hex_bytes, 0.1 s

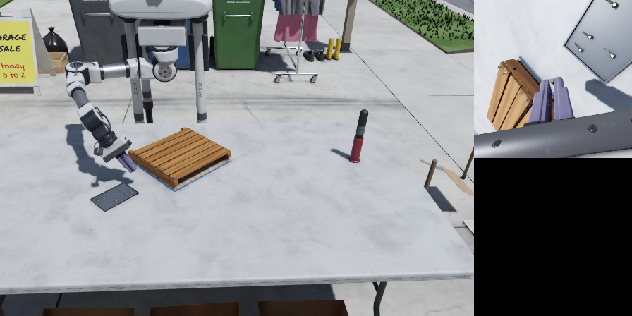R -373 885 1279, 57 81 -14, -82 56 -11, 6. Base. Camera 1727, 1 54 84, 100 -2 0

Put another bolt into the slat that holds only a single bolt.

7AE7A281A8247D1614FFC800800800
